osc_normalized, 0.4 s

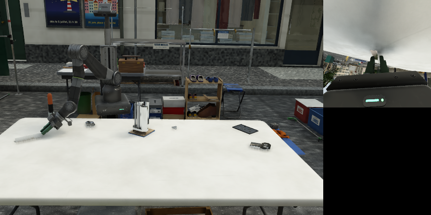R 502 -476 793, 13 -76 -63, 91 34 -22, 14. Base. Camera 2321 -213 1518, -92 25 -31, 26 97 2

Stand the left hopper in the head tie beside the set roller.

[0.006, -0.043, -0.077, 0.000, 0.000, 0.000, 0.75, 0.000, 0.000, 0.000]
